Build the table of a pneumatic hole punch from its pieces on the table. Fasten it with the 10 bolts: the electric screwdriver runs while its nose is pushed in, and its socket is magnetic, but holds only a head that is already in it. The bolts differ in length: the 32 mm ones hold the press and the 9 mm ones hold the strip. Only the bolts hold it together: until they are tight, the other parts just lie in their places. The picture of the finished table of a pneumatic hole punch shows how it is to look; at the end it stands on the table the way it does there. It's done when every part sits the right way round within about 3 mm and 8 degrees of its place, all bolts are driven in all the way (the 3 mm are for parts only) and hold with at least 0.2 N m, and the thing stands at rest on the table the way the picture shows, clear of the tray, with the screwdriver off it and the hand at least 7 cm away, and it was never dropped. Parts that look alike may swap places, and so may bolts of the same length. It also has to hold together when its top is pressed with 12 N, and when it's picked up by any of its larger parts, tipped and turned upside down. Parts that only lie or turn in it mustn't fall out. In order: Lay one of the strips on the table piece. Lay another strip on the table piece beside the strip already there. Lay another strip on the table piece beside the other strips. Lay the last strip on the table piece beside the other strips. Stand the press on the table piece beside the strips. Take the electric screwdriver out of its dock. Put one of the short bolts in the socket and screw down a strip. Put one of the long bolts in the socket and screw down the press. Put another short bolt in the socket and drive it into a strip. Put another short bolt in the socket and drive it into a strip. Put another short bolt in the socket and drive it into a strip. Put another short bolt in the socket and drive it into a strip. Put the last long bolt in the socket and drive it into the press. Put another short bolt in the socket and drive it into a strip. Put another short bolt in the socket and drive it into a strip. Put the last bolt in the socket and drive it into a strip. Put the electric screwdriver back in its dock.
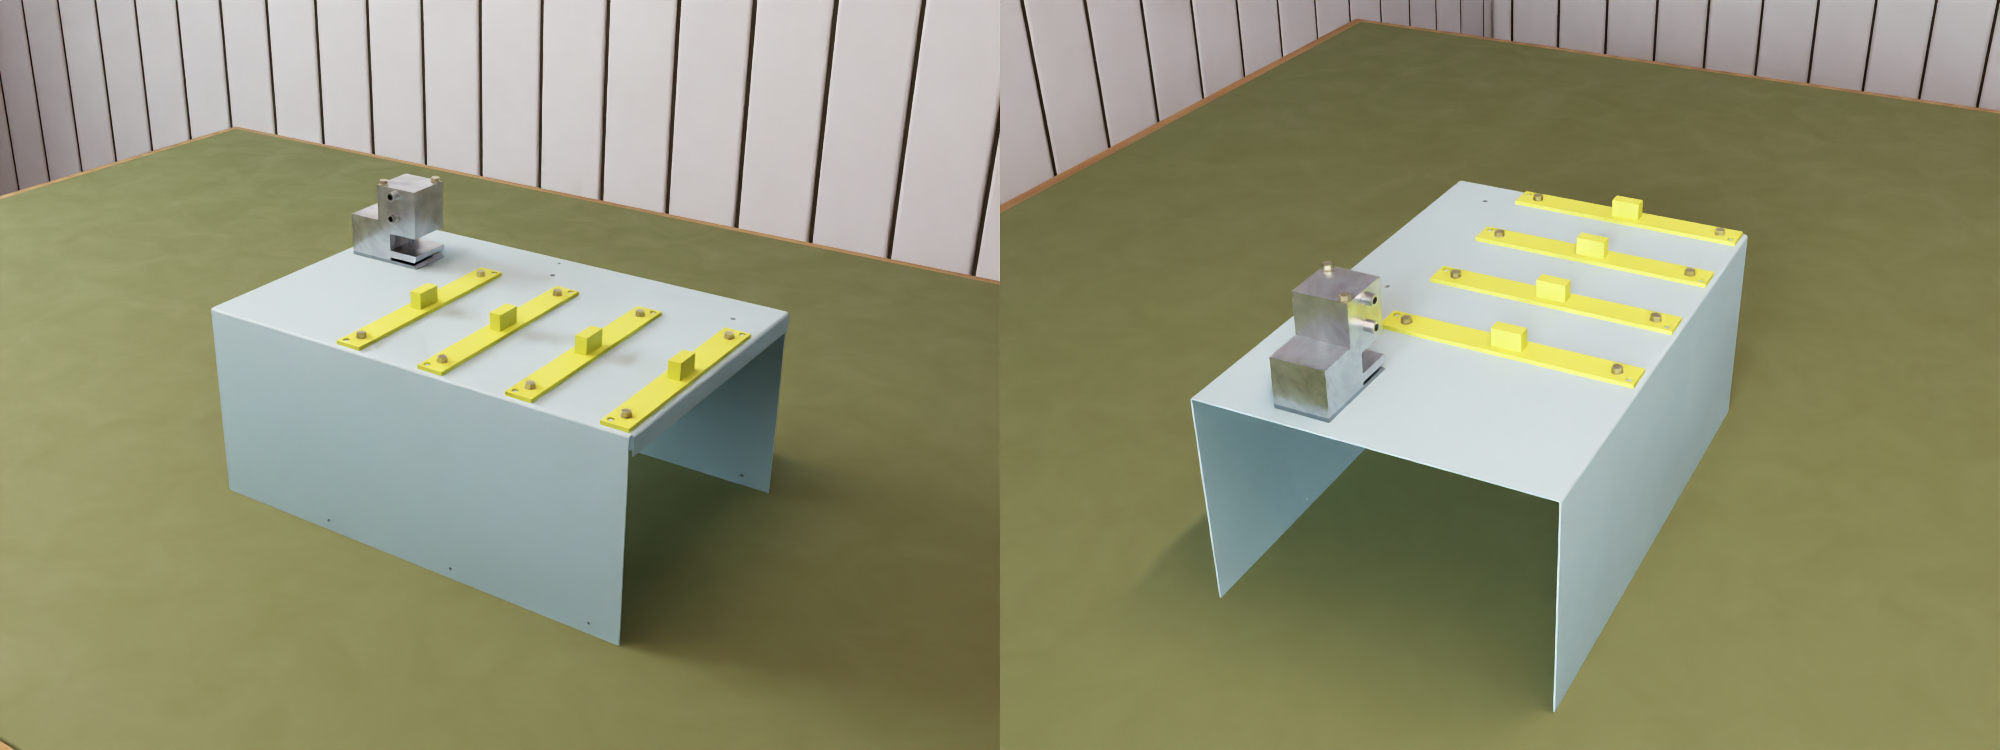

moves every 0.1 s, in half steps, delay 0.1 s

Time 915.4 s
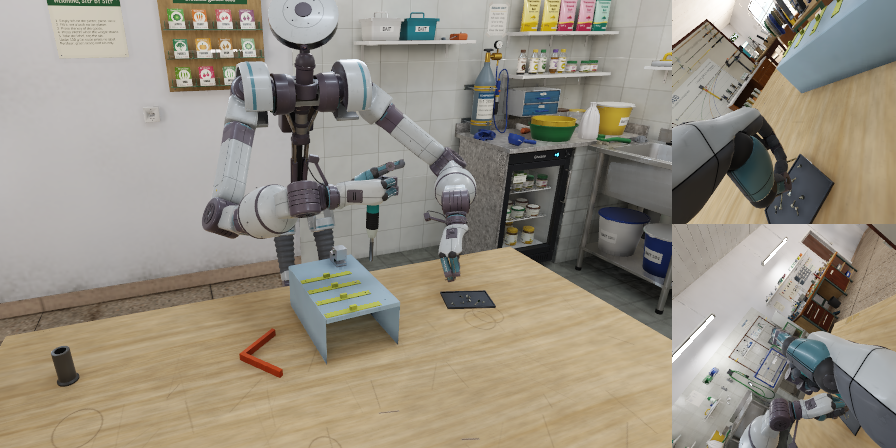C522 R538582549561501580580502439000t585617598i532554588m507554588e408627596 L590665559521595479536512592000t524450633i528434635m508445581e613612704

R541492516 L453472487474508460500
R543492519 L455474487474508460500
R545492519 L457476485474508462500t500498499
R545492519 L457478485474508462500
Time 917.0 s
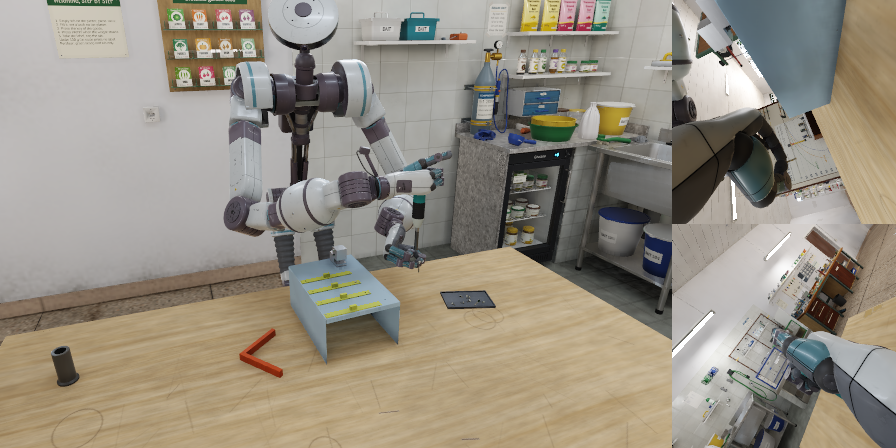C522 R570580562560501580580501440000t585617598i532554588m507554588e428625593 L561644545569514429569515571000t524449633i528434635m508445581e576644711

R502510502 L500498500498500498500
hold
hold
R500498500
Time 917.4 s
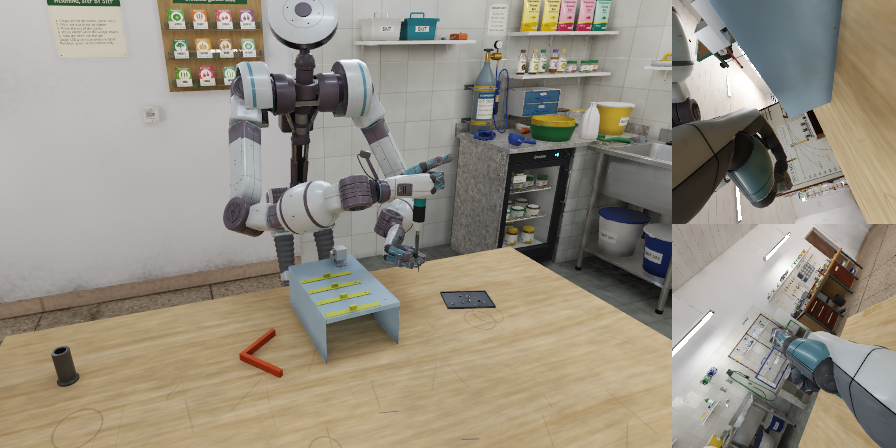C522 R570582562561501580580501439000t585617598i532554588m507554588e427625594 L561644545570512429569515571000t524449633i528434635m508445581e574645711

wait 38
R500500500
R502502502
R506508502
R510518505
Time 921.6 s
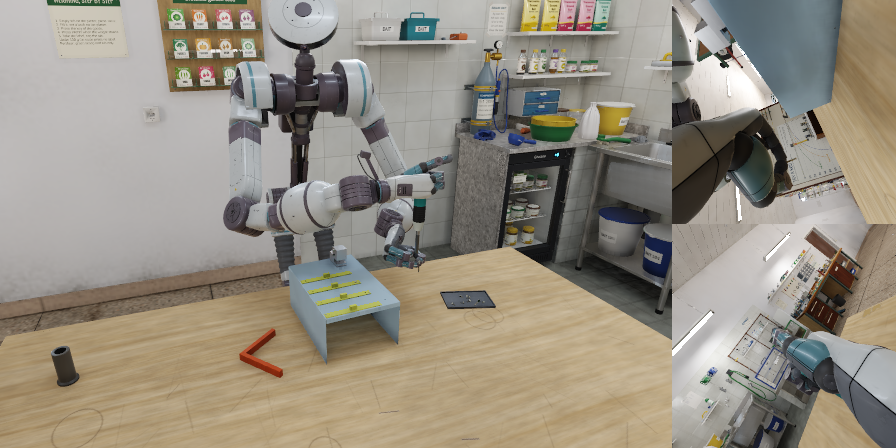C522 R571583562561501580580501439000t585617598i532554588m507554588e427625594 L561644545570512429569515571000t524449633i528434635m508445581e574645711

R512524505
R512526503 Lt499498499
R506522500
R502518500
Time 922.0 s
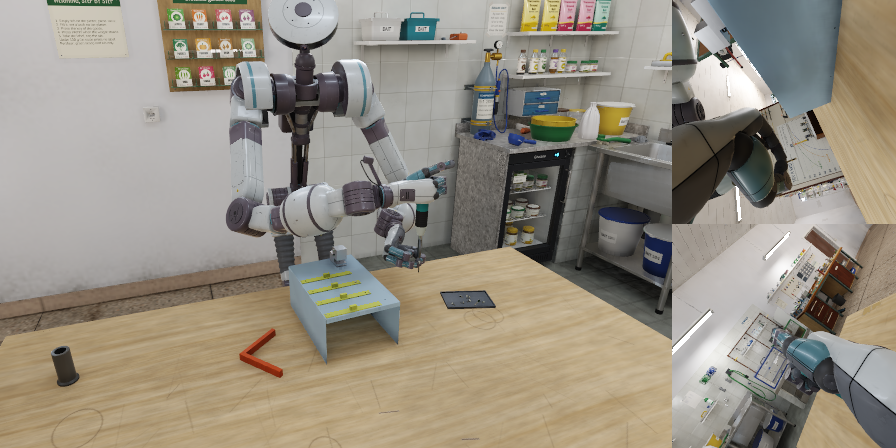C522 R573588563561501580580501439000t585617598i532554588m507554588e429627596 L561644545570512429569515571000t524449633i528434635m508445581e574645711

R500514502
R502510502
R502512502 Lt500498499
R502514502
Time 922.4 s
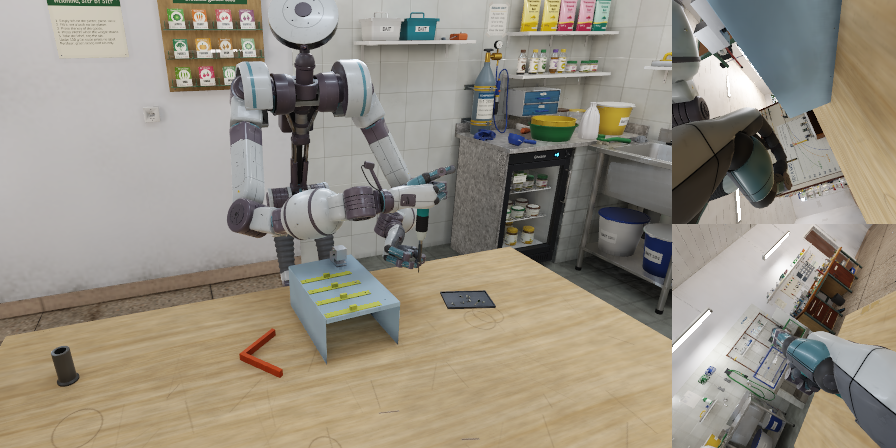C522 R573590563561501579579501439000t586617598i532554588m507553588e429627597 L561644545570512429569515571000t524450633i528434635m508445581e574645711

R500514502
R500512502 Li501503499
hold
Lt499498499
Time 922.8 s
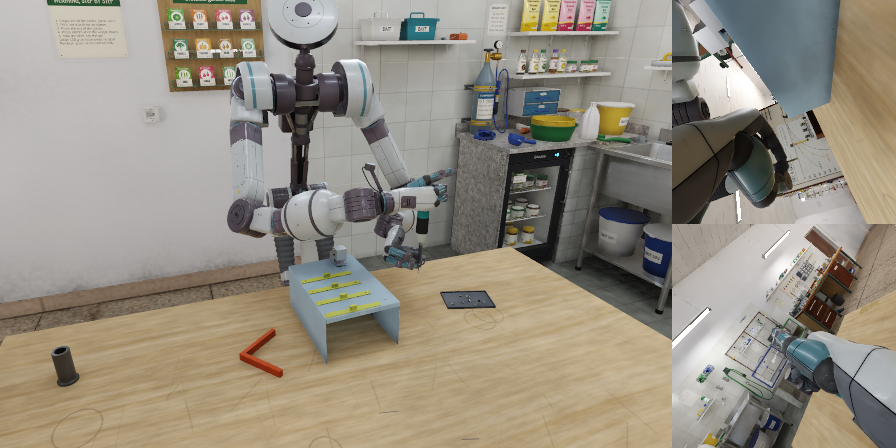C522 R573592563561503580580501439000t586617598i532554588m507554588e429628597 L561645545570512429569515571000t525450633i528434635m508445581e574645711

hold
hold
R498498498e498502502
R496494498
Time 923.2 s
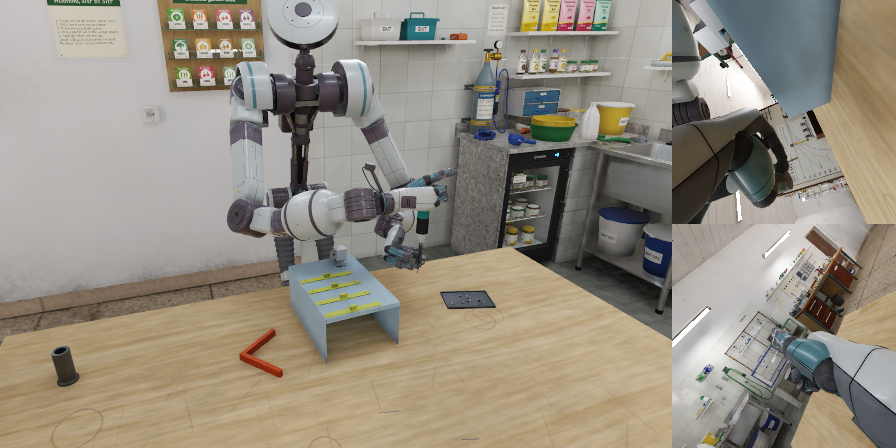C522 R574592563561503580580500439000t586617598i532554588m507554588e429627597 L561645545570512429569515571000t526450633i528434636m508445581e574645711

R496490496
R496492498
L500498502
hold
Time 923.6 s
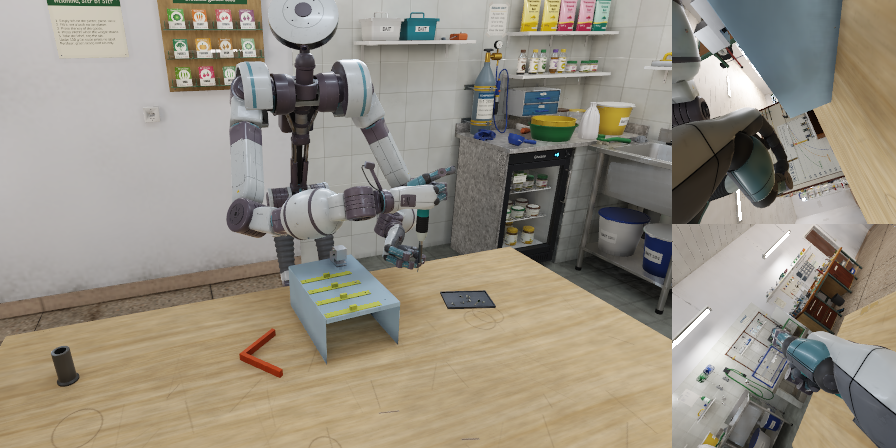C522 R573591562561502580580501439000t586617598i532554588m507554588e429627596 L561644545570512429569515571000t526450633i528434636m508445581e574645711

R500498500 Li500504498
hold
hold
hold
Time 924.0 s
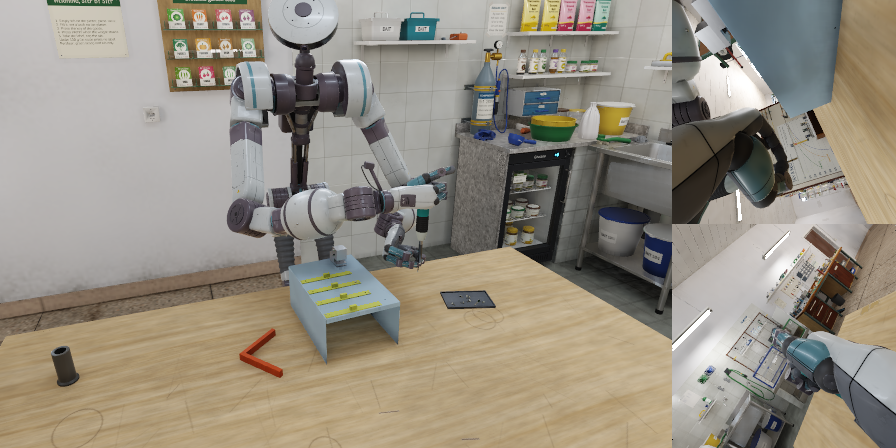C522 R573590562561501580580501439000t586617598i532554588m507554588e429627596 L561644545570512429569515571000t525450633i528434636m508445581e574645711

Lt499497499
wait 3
R500500500
R500502500
R502506502
R502510504
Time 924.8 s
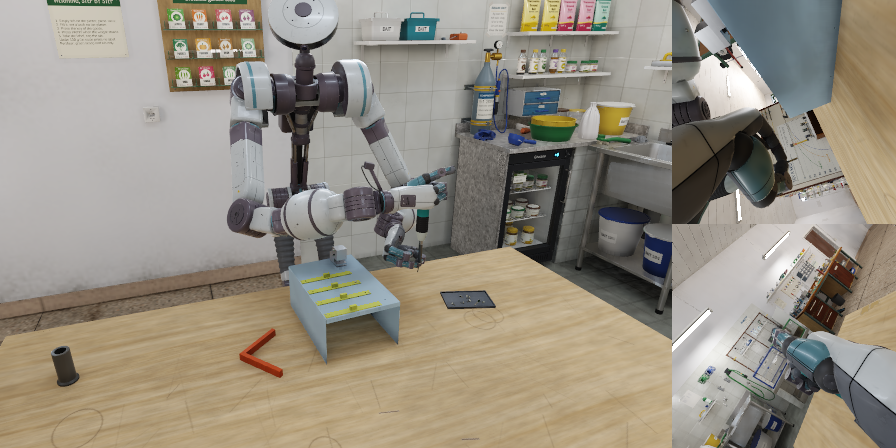C522 R573591562561501580580501439000t586617598i532554588m507554588e429627596 L561644545570512429569515571000t525450633i528434636m508445581e574645711

R500514504
R500514504
R500512504
hold
